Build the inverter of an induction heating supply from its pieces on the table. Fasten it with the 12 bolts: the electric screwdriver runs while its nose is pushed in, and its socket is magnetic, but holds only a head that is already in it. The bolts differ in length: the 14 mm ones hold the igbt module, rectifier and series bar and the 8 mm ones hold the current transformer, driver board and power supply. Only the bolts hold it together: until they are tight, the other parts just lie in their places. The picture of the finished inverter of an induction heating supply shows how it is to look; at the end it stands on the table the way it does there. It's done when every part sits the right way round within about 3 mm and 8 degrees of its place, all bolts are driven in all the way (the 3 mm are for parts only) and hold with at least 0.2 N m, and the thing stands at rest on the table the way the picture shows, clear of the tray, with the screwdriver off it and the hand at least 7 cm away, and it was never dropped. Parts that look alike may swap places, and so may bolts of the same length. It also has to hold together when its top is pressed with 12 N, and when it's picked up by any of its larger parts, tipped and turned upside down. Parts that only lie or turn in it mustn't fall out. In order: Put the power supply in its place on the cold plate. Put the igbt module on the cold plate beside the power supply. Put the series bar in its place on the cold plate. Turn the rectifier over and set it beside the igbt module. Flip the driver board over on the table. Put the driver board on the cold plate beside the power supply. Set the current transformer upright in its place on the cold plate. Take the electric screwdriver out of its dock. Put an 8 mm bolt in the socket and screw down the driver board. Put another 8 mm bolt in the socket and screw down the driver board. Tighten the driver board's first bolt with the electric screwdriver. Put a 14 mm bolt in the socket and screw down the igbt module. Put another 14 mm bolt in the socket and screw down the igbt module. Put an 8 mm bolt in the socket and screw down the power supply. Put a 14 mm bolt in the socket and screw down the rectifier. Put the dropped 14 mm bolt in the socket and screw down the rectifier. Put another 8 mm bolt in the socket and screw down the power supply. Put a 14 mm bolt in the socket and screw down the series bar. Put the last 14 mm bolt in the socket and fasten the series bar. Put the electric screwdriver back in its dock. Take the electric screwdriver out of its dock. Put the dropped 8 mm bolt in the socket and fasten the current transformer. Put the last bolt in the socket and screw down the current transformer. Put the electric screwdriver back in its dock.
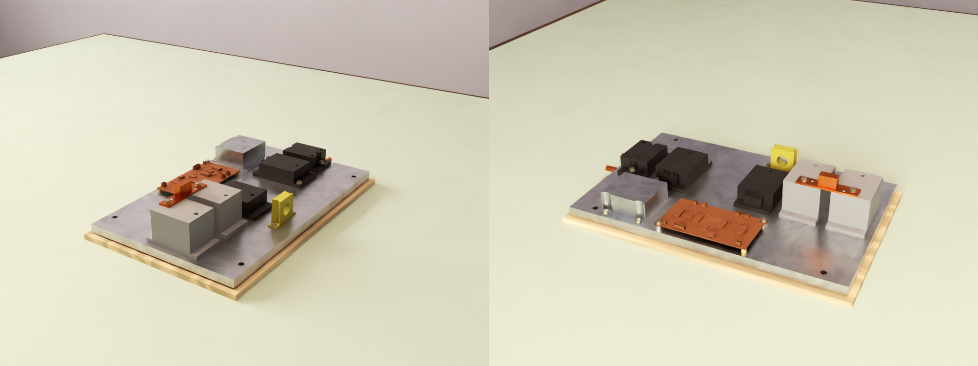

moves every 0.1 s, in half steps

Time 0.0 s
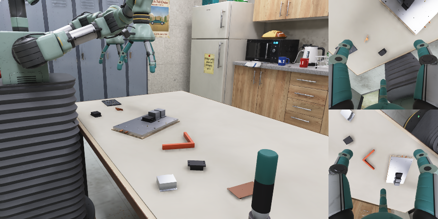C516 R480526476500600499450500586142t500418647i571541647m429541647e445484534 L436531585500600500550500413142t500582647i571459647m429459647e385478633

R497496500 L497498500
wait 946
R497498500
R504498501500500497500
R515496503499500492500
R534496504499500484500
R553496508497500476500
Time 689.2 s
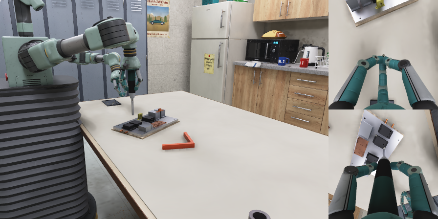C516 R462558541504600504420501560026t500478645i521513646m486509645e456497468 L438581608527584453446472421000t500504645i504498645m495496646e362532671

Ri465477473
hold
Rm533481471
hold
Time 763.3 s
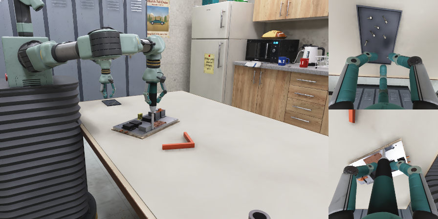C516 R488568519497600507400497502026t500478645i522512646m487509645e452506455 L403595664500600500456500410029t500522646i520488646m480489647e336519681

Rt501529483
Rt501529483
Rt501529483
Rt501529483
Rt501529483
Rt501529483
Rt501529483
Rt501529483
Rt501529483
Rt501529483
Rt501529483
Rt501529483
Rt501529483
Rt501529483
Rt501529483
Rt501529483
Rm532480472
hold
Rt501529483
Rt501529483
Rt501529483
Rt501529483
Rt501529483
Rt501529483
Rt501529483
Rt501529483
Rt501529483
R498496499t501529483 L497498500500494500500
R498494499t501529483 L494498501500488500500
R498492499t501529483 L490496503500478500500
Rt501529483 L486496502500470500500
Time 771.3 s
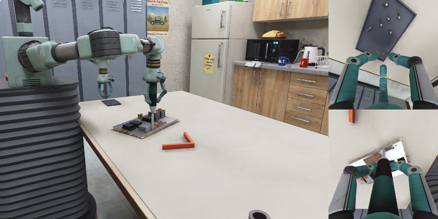C516 R488568519497600508400497502026t500478645i522512646m487509645e452506454 L398595666500600500496500400029t500522646i520488646m480489647e331520682

Rt501529483
Rt501529483
Rt501529483
Rt501529483
Rt501529483
Rt501529483
Rt501529483
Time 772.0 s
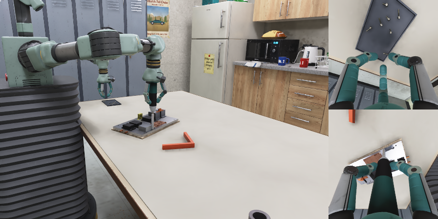C516 R488568519497600508400497502026t500478645i522512646m487509645e452506454 L398595666500600500496500400029t500522646i520488646m480489647e331520682

Rt501529483
Rt501529483
Rt501529483
Rt501529483
Rt501529483
Rt501529483
Rt501529483
Rt501529483
Rt501529483
Rt501529483
Rt501529483
Rt501529483 Lm501501500
Rt501529483 L498500499t500492501i493504501m509505500
R497500500t501529483 L498502499t500497499i496503499m506503498
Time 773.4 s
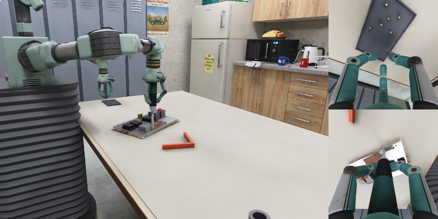C516 R488568519497600508400497502026t500478645i522512646m487509645e452506454 L398595666500600500496500400026t500521647i519489647m482490647e331520682

R497502500t501529483 L498506499t500486494i482511491m519511490
R497504500t501529483 L500512500t500475486i470518478m530517477
R498506499t501529483 L500516500500498500500t500471482i467519471m533519471
R498506499t501529483 L500518500t500479486i474514477m526514477
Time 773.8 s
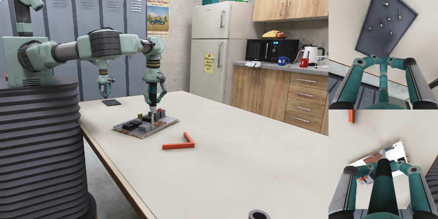C516 R488568519497600508400497502026t500478645i522512646m487509645e452506455 L398597666500600500496500400000t500507642i506498640m496498640e332521682

R498506499t501529483 L498518499
Rt501529483 L498518499
Rt501529483 L498518499t500480486
Rt501529483 L498520499
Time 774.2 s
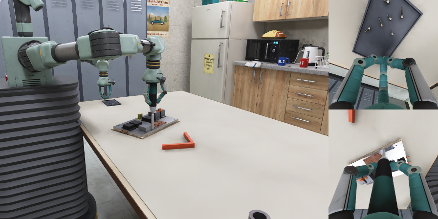C516 R488568519497600508400497502026t500478645i522512646m487509645e452507455 L398600666500600500496500400000t500507642i506498641m496498640e332523682

Rt501529483 L500518497
Rt501529483 L498514499
Rt501529483 L498508499
Rt501529483 L498504499
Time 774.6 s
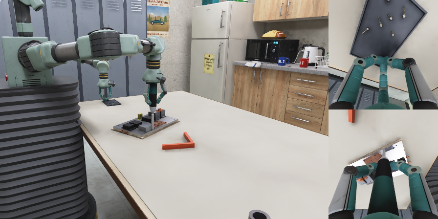C516 R488568519497600508400497502026t500478645i522512646m487509645e452507455 L398603666500600500497500400000t500507642i506498641m496498640e332524682

Rt501529483
Rt501529483
Rt501529483 Lt500485490i479510484m520511484
Rt501529483 Lt500481487i475513479m524513479
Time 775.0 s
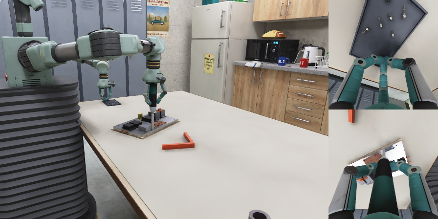C516 R488568519497600508400497502026t500478645i522512646m487509645e452507455 L398603666500600500497500400000t500507642i506498641m496498640e332525682

Rt501529483 Lt500480487i474513478m525514478
Rt501529483 Lt500480486i474514477m526514477
Rt501529483 Lt500479486
Rt501529483 Li474514477
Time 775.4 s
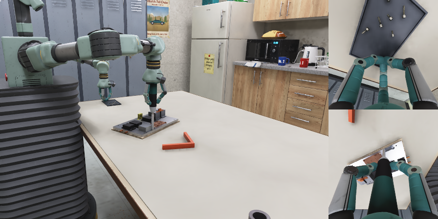C516 R488569519497600508400497502026t500478645i522512646m487509645e452507455 L398603666500600500497500400000t500507642i506498641m496498640e332525682

Rt501529483
Rt501529483
Rt501529483 Lt500479485i473514476
Rt501529483
Rt501529483
Rt501529483
Rt501529483m531480473
Rt501529483
Rt501529483
Rt501529483
Rt501529483
Rt501529483
Rt501529483
Rt501529483
Rt501529483
Rt501529483
Rt501529483
Rt501529483
Rt501529483
Rt501529483
Rt501529483
Rt501529483
Rt501529483
Rt501529483
Rt501529483
Rt501529483
Rt501529483
Rt501529483
Rt501529483
Rt501529483
Rt501529483
Rt501529483
Rt501529483
Rt501529483
Rt501529483
Rt501529483
Rt501529483
Rt501529483
Rt501529483
Rt501529483m531481473
Rt501529483
Rt501529483
Rt501529483
Rt501529483
Rt501529483
Rt501529483
Rt501529483
Rt501529483
Rt501529483
Rt501529483
Rt501529483
Rt501529483
Rt501529483
Rt501529483
Rt501529483
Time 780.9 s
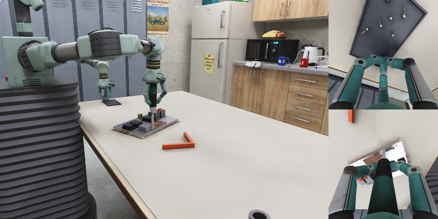C516 R488569519497600508400497502026t500478645i522512646m487509645e452507455 L398603666500600500497500400000t500507642i506498641m496498641e332524682

R496504499t501529483
R496518499t501529483
R496536499t501529483
R496546499t501529483
